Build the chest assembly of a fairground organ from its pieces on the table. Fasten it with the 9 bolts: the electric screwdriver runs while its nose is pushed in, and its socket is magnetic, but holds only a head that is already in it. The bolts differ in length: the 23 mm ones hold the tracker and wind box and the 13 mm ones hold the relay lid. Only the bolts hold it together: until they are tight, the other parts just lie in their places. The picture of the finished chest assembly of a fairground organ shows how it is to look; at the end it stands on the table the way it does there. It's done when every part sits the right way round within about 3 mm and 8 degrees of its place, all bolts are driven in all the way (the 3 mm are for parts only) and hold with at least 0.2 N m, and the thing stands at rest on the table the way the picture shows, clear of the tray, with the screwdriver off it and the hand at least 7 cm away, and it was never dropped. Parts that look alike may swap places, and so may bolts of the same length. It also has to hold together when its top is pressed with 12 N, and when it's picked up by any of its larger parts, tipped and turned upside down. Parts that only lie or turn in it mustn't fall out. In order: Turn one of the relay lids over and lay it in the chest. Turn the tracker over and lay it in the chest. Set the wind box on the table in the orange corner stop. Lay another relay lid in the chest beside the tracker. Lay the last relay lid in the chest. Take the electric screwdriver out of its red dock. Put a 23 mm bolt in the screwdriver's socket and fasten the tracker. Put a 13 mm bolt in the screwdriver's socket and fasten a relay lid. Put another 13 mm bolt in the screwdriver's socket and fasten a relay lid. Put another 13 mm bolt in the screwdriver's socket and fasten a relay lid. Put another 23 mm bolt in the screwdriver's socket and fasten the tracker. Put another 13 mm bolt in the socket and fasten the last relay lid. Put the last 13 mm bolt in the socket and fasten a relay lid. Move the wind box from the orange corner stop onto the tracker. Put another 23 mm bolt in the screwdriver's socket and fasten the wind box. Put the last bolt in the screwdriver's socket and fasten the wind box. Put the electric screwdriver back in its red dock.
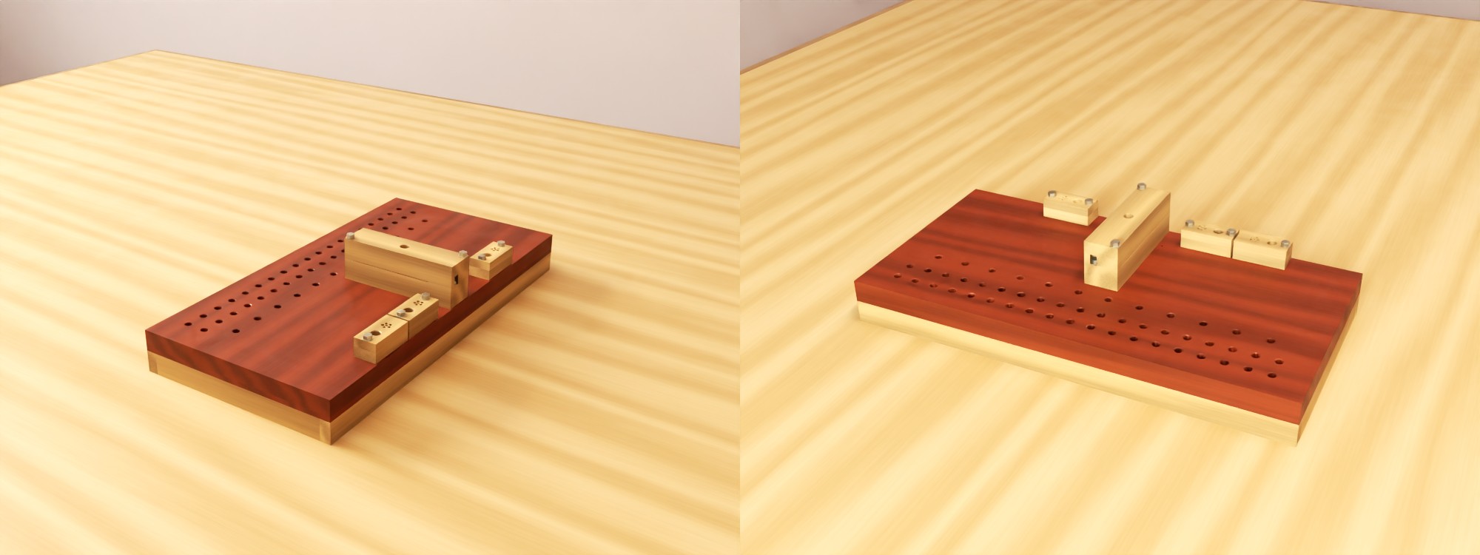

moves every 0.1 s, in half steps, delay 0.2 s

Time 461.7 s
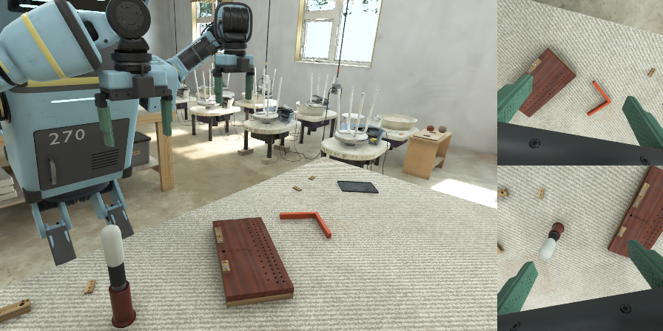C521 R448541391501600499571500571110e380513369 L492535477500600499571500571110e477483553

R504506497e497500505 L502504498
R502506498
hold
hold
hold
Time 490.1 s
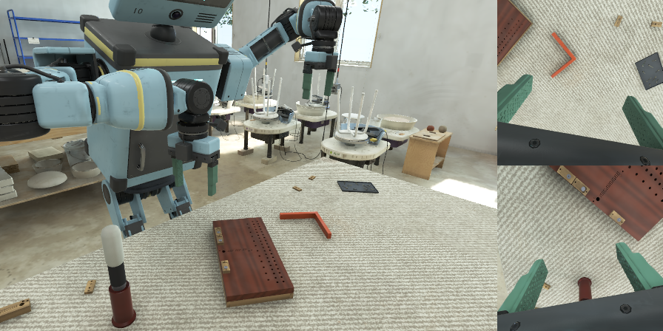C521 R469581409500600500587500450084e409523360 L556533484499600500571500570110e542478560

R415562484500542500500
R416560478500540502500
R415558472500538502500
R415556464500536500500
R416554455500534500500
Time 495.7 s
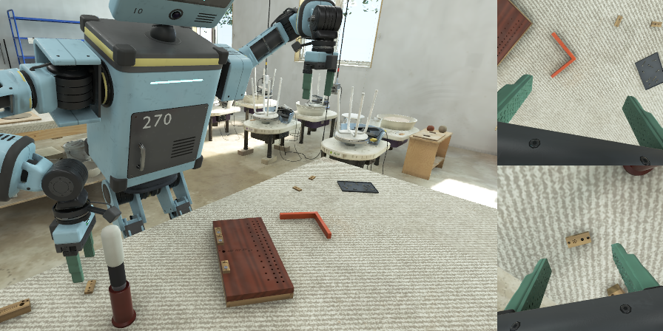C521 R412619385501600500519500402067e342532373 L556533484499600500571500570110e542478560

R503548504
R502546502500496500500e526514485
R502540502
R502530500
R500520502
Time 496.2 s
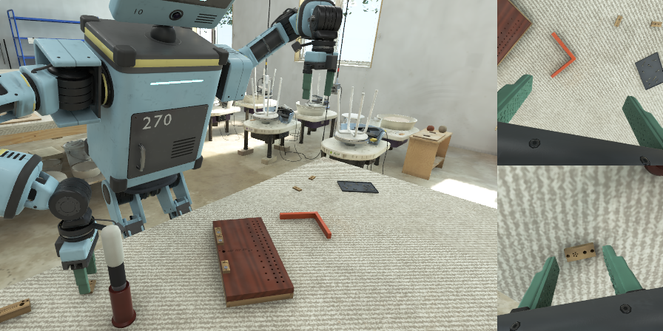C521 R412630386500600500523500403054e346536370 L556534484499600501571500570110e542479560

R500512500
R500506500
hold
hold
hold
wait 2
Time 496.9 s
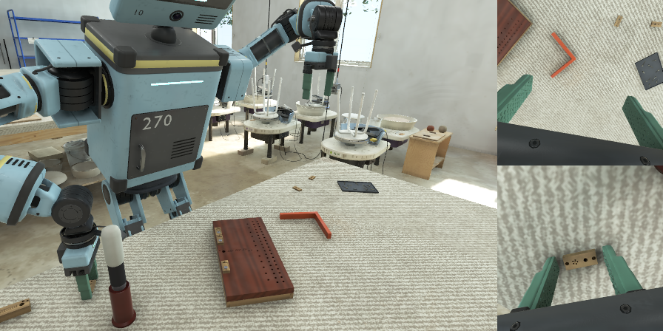C521 R412633386500600500523500403054e349538369 L556533484499600501571500570110e542479560

hold
R500506500500500500460
R500506500500500500460
R500506500500500500460
R500506500500500500461
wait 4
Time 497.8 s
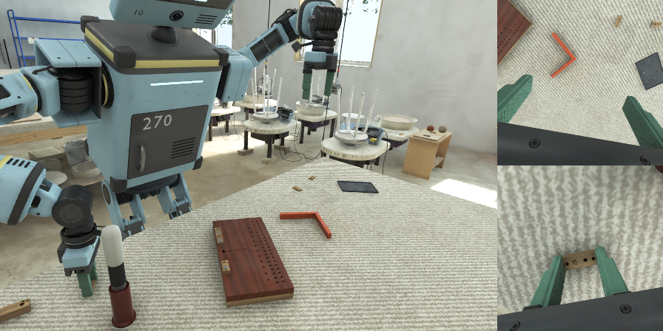C521 R412633386500600500523500403037e349538369 L556533484499600500571500570110e542479560

hold
hold
hold
hold
hold
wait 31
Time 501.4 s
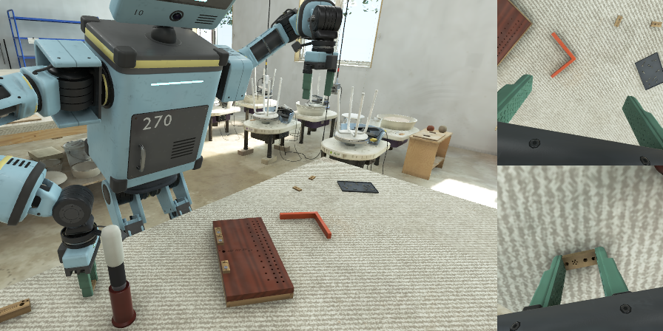C521 R412633386500600500523500403037e349538369 L556533484499600500571500570110e542479560

hold
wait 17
L502500502500498500500
L506500509500494500500
L509502517498490500500e497504517
L512504522498486500500
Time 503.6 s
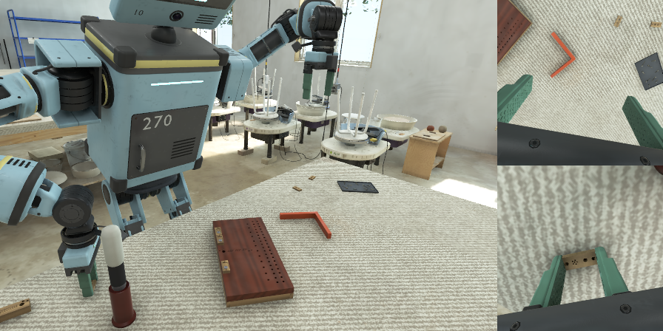C521 R412633386500600500523500403037e349538369 L556533485499600500570500571110e542479560

L518506527498484500500
L519510533498480500500e494518532
L519510537498476500500
L518512539496474503500e492526540
L518520541496472503500
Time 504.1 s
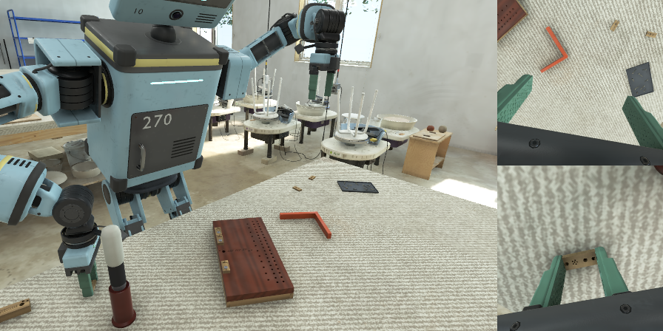C521 R412633386500600500523500403037e349537369 L560535492499600498558502581110e541482567

L517526544495470505500e492540544
L514530542495470507500
L511534537495470507500e497550537
L506540531496470509500
L501544524496472511500e501560528
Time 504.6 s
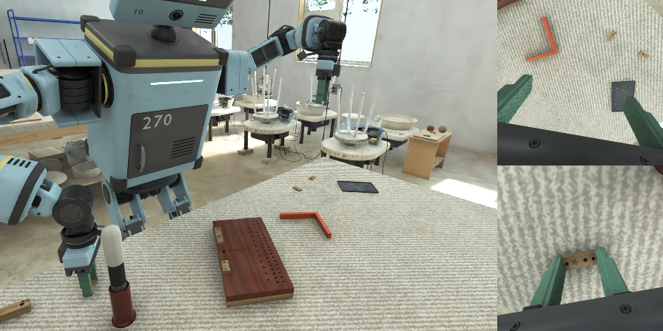C521 R412633386500600500523500403037e349537369 L564541504496600493534508594110e539493578

L497550515496474513500
L493552504496474513500e507566515
L488554492496478513500e511572506
L482554481496482513500e516574497
L476552470498484513500
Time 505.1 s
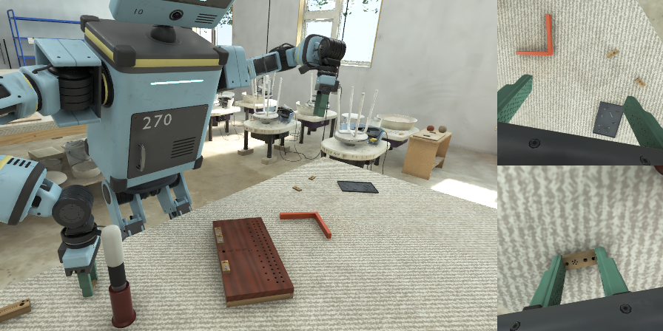C521 R412633386500600500523500403037e349537369 L564554508487598486507515599110e540510585

L474548460500486512500e524568475
Re498504502 L470548453500490512500e528566464
L466538443502494508500e528556458
R498506498 L462536440504498507500e531550449
L463524438505500503500e532540443
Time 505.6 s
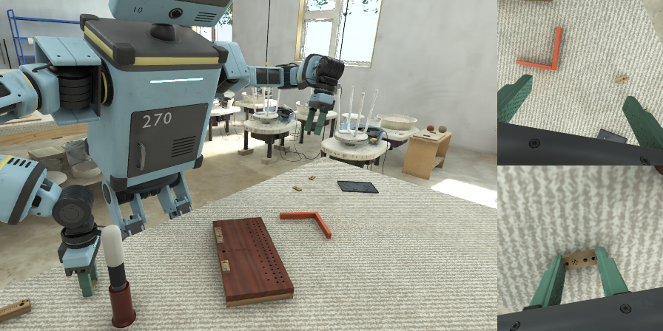C521 R412633386500600500523500403037e349537369 L557568498478596483493516599110e545528581

L461520438506500501500e531530439
L459516439506502499500e528522435
L462510442505504495500e526512436
L465506446507504493500e524504436
L466504450506504491500e522500435
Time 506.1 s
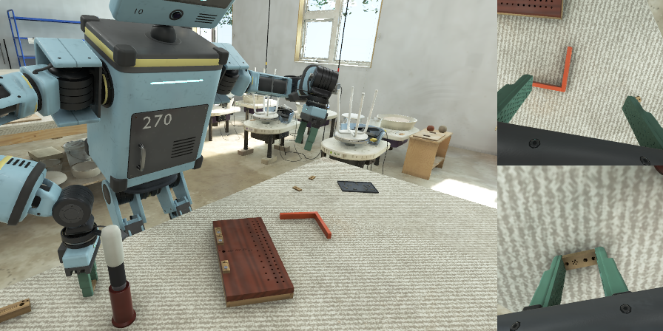C521 R412633386500600500523500403037e349538370 L547574482477597488494511599110e554539565

L469500455506504489500e519492439
L470502461506504489500e517488444
L475498466506502489500e514484446
L480498471506502487500e511482451
L483496475504502487500
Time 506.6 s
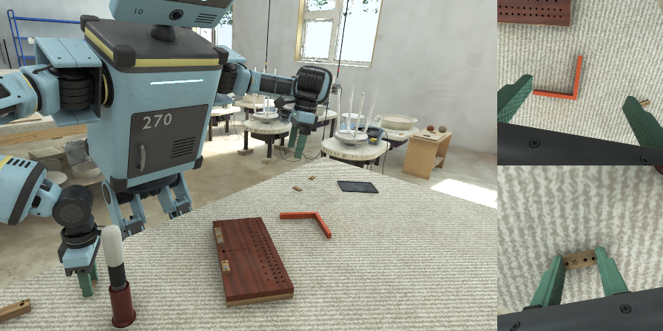C521 R412633386500600500523500403037e349538369 L538575469487599496498504600110e561537545

L486498480504502489500e507484464
L489498484504502491500
L489498488502502491500e503482475
L492498489501502494500
L496498493501500496500
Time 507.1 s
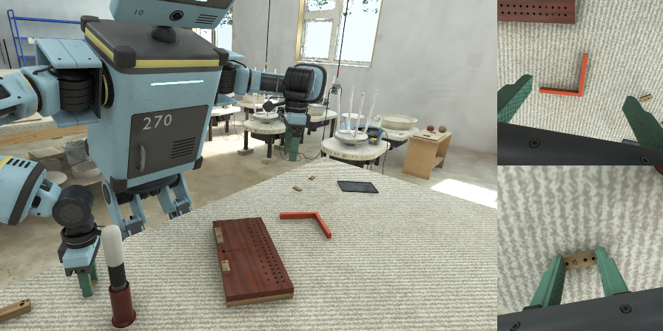C521 R412633386500600500523500403037e349538370 L534574464497600500500500600110e562533535

hold
hold
hold
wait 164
R498504498 L498498498498500500460
R498498498 L495496495493500505460
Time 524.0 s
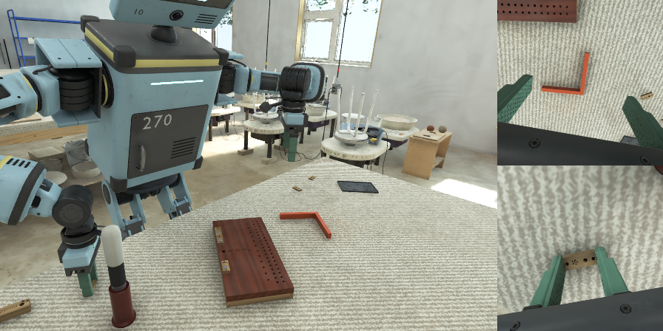C521 R412633386500600500523500403037e349538370 L534574463499600500500500600110e562532533

R500488498 L488496490487500515460
R504472501 L479496486475500527460
R512458508502500498500 L472492481465500538460
R524450520505502495500 L467490476457500543468e488514572
R539448533509502492500 L464490472452500548500
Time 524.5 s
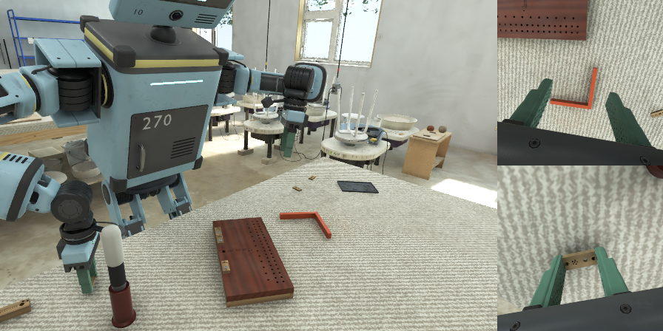C521 R413630386500600500523500403037e348537370 L530573460485598486499514599059e562534538

R557446544512502489500 L464488470451500550500
R569448550513502485500 L464488472451500550500
R576448554517504484500e540498478 L464486474449500551500
R576450556519504482500 L467482478449500551500
R576448556519504482500 L469480479451500550500
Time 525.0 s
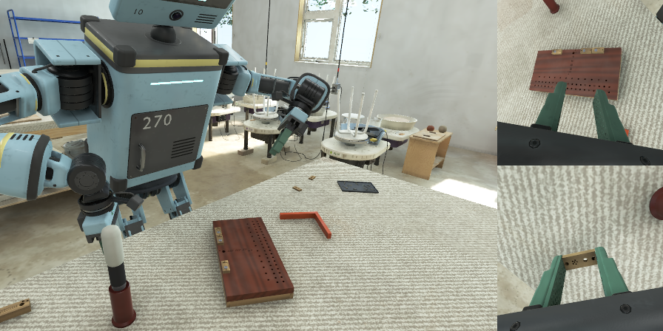C521 R429614398512599512521509403037e353535367 L520569452444562445482555582034e556541559

R576448556521504482500 L473482479453500550500
R582446553522504479500e547498481 L476482482456500545500
R583448551526504477500 L481484485464498536500
R585448551528504474500 L488490490476498525500
R587448550531506471500 L493494495487500515500
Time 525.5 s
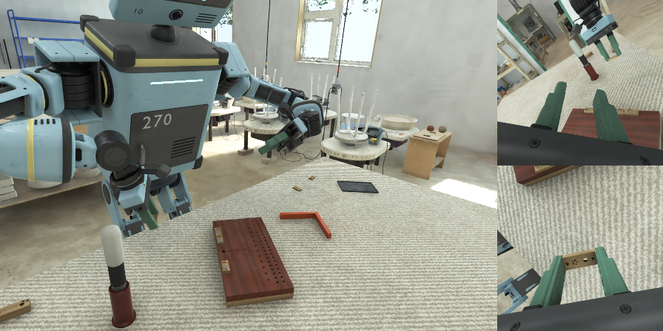C521 R448601412528592528520523405037e364536363 L514564448429513430457570557034e551552563

R589448548535506469500e539512492
R592448545539506468500 L498500498498500502500
R596446542540506466500
R598446540544506463500
R595446538546504463500
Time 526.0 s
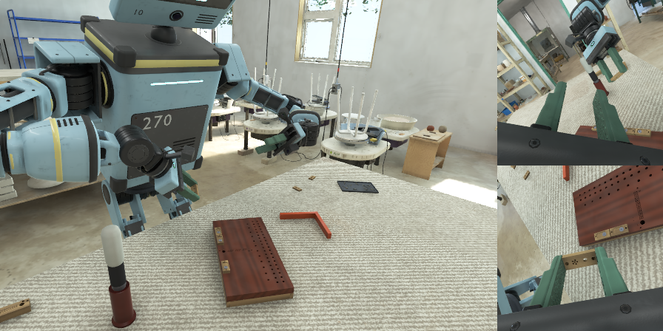C521 R474585426554565554526548416037e378541360 L512563447429500429450570550034e548559563

R591446537546504463500
R589444536544504465500
R584446534541504468500
R572452533533504473500
R556460528528504478500
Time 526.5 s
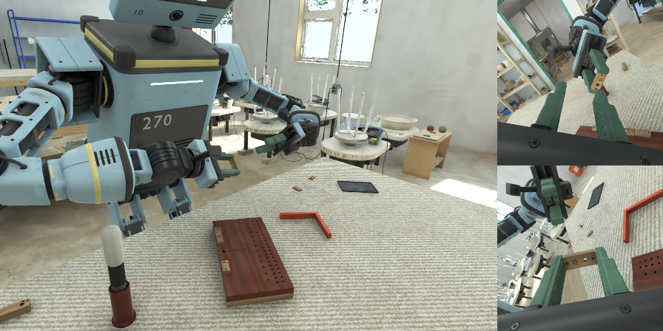C521 R499570437569519570542568440037e391559365 L512563447429500429450570550034e548559563

R536472519519502484500
R520486510511500492500 L498500498
R509494502504500497500 L495500495
L487500488e504500487
L478500480
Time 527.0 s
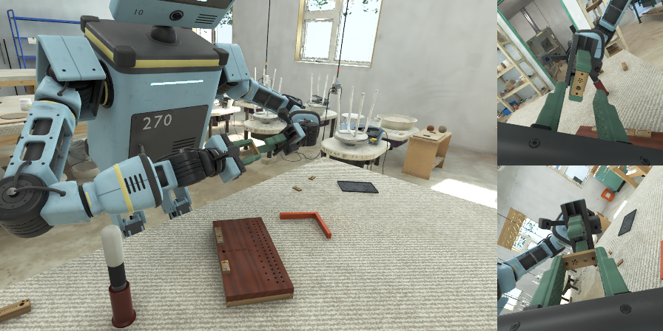C521 R508563442571500571550571450037e398572372 L512563446429500429450570550034e548559562

R498502500 L475500476
L480500481
L488498490
L493500497
L498500498
